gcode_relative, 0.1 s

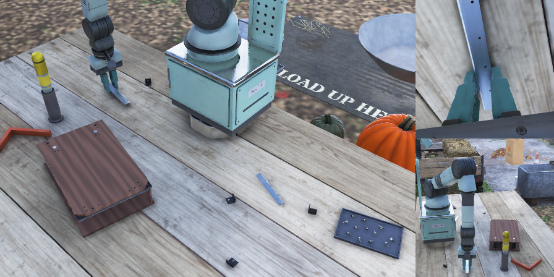R 134 -375 28, -2 0 -100, 98 -19 -2, 19. Camera 835 708 871, -56 -51 -66, -67 75 -1

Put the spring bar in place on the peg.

G91 G1 X0.0 Y0.0 Z3.0 A0.0 B0.0 C0.0 S12.6
